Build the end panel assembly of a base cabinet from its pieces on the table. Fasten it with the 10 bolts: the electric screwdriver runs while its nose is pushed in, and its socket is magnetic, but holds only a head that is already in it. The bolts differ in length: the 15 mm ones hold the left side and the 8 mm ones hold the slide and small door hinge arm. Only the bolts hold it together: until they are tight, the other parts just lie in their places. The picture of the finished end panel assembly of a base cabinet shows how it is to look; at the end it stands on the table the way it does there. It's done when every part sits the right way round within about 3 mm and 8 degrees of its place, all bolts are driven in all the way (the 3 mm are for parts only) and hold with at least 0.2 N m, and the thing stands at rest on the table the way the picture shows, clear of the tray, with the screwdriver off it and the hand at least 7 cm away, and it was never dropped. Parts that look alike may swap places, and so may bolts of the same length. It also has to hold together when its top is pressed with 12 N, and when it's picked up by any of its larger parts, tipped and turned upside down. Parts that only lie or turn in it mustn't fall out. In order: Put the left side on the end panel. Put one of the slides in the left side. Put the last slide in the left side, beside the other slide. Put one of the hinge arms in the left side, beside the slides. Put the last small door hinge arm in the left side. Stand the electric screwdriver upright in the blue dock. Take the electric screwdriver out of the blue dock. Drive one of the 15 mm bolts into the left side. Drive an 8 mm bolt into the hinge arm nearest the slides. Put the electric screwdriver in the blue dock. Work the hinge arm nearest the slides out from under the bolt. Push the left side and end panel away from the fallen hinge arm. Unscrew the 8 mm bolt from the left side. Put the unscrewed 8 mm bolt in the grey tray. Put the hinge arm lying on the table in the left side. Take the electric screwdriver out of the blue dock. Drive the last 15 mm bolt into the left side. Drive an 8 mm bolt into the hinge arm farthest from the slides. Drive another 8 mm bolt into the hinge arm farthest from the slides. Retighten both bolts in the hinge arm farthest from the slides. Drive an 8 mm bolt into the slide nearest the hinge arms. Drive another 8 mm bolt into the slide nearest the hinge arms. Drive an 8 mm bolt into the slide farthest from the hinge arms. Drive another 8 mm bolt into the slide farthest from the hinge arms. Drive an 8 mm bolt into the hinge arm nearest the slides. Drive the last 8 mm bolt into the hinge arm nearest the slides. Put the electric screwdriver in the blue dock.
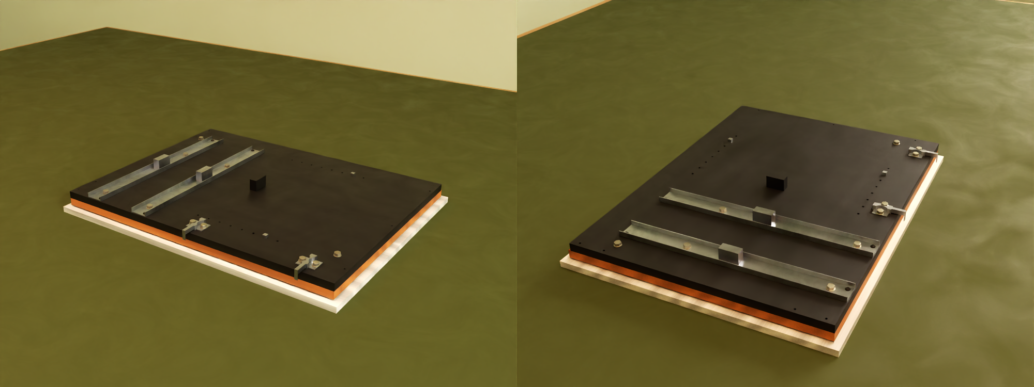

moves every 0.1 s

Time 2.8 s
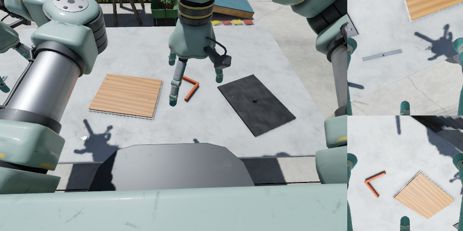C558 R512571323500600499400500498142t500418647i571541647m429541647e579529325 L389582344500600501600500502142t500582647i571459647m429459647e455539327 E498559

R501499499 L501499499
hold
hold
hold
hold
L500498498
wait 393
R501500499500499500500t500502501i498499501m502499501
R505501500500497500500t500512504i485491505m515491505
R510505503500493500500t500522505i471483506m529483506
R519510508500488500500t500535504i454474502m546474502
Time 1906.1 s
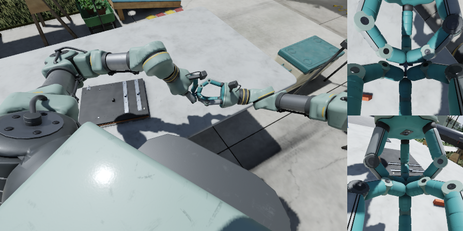C559 R521613343402510519520523595002t500492632i508505632m492505632e601563281 L518616345554583517531499405005t500511630i509495629m491495629e418579341 E530559

hold
Lt500504503i503498504m497498504
Lt500505504i504498505m496498504
Lt500505504i504498504
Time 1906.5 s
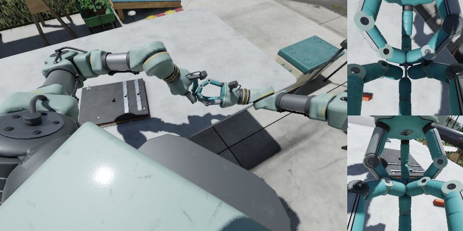C559 R521613343402510519520523595002t500492632i508505632m492505632e601563281 L518616345554583517531499405010t500514633i511493633m489494632e418580341 E530559

Lt500501501i502499501
Lt500497500i497502500m502501501
Lt500493499i495503499m504502500
hold
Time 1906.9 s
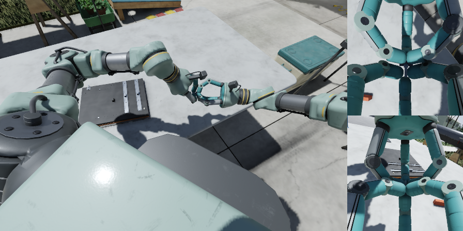C559 R521613343402510519520523595002t500492632i508505632m492505632e601563281 L518616345554583517531499405005t500511633i509495633m491495633e418580341 E530559

Lt500494500i495503500m505503500
Lt500500499i499500500m504503500
Lt500499499i499501499m502501500
Lt500497497i496503496m502501497
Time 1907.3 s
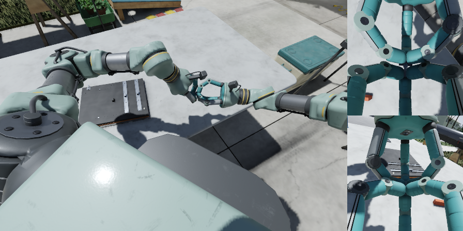C559 R521613343402510519520523595002t500492632i508505632m492505632e601563281 L518616345554583517531499405001t500510633i508495634m494497633e418580341 E530559

Ri494498496 Lt500495497i495504496m502501497
hold
Rm508497495
Rm507497495
hold
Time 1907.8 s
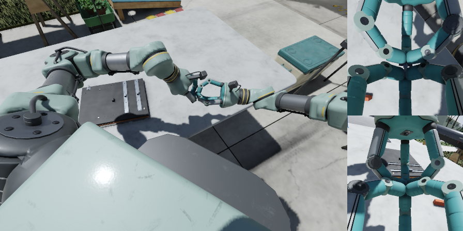C559 R521613343402510519520523595002t500492632i508505632m492505632e601563281 L518616345554583517531499405000t500509633i507495633m494497631e418580341 E530559

hold
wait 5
Rt500501499i497499498m504498497 Lm501501500
Rt500501500i499500500m501500500
Rt500499500i501501500m499501500 Li496504497
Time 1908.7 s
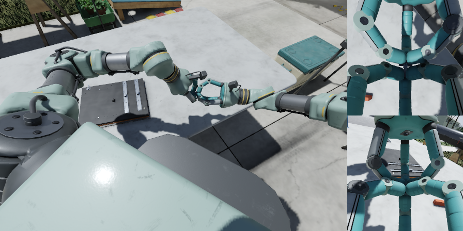C559 R521613343402510519520523595003t500492632i508505632m491505633e601563281 L518616345554583517531499405000t500508633i507495633m494497632e418580341 E530559

Rt500497500i502501500m498501500
Rt500496500i503502500m497502500
Rt500494500i505503500m495503500 Li496505496
Rt500495500m496502500
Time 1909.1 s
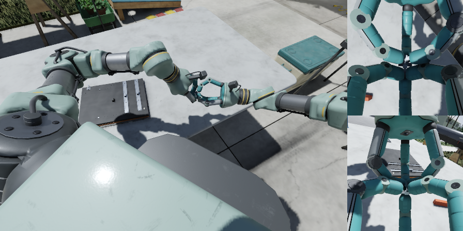C559 R521613343402510518520523595012t500487632i512507632m487507633e601563281 L518616345554583517531499405000t500508633i507495633m494497632e418580341 E530559

Rm498501500
Rt500498500i501500500 Lm501500499
hold
R501498498
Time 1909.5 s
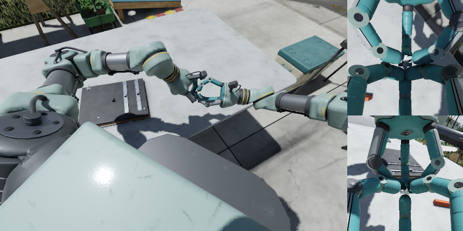C559 R521613343402510519520523595016t500484632i514508632m486508632e601563281 L518616345554583517531499405000t500508633i507496632m494497632e418580341 E530559

R503498498
R507497497t500497500i502501500m498501500
R512497497
R518496495t500493500i506503500m494504500
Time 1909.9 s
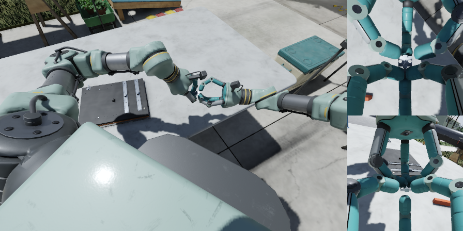C559 R523613343402510519520523595020t500482632i515509632m485509632e601563280 L518616345554583517531499405000t500508633i507496632m494497632e418580341 E530559

R525495494i505503500m495503500e511501490
R528495493 Lm501500500
R527495494e513505488
R521497494 L500499498
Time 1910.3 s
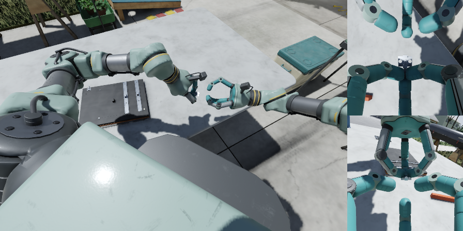C559 R534610339402510517519523596030t500477632i520511632m480511633e609561276 L521614343554583518533499405000t500508633i507496632m494496632e421577336 E530559

R513498496
hold
hold
hold
hold
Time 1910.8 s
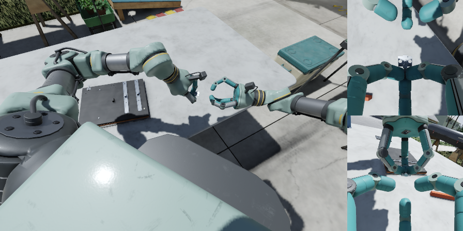C559 R534612341402510518520523595030t500477632i520511632m480511633e607564275 L518616345554583517531499405000t500508633i507496632m494496632e418580341 E530559

hold
hold
R500498498
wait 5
Lt500496497
hold
hold
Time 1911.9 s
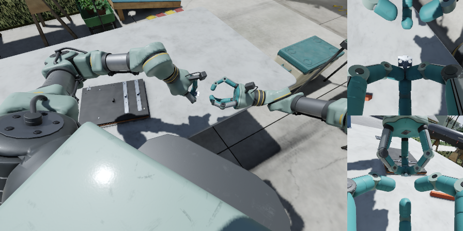C559 R534612341402510519520523595030t500477632i520511632m480511633e607563275 L518616345554583517531499405000t500508633i507495632m494496632e418580341 E530559

hold
Lm500501500
hold
hold
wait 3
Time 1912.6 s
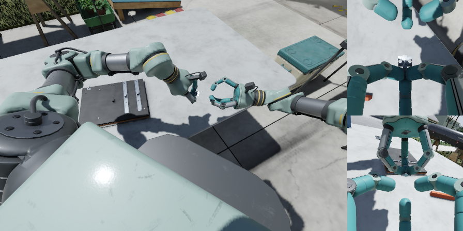C559 R534612341402510518520523595030t500477632i520511632m480511633e607563275 L518616345554583517531499405000t500508633i507495632m494497632e418580341 E530559

hold
hold
Lm501500500
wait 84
Lt500496498
hold
hold
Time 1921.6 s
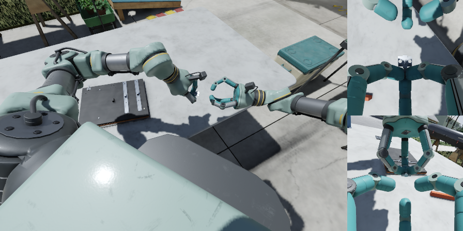C559 R534612341402510518520523595030t500477632i520511632m480511633e607563275 L518616345554583517531499405000t500508633i507495632m494497632e418580341 E530559

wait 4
Lt500496497
hold
hold
hold
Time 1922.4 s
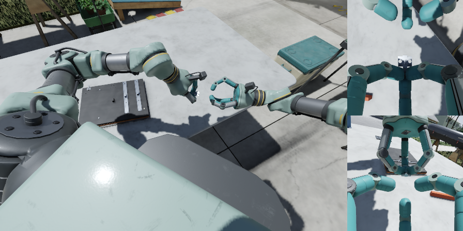C559 R534612341402510518520523595030t500477632i520511632m480511633e607563275 L518616345554583517531499405000t500508633i507495632m494497632e418580341 E530559

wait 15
R501498498
R504497496501500498500 L498499500498497500500
R508496493503499496500 L495499501496494500500
R514494487506498492500 L491500503492488499500
R520491481509497488500 L486501505488483499500
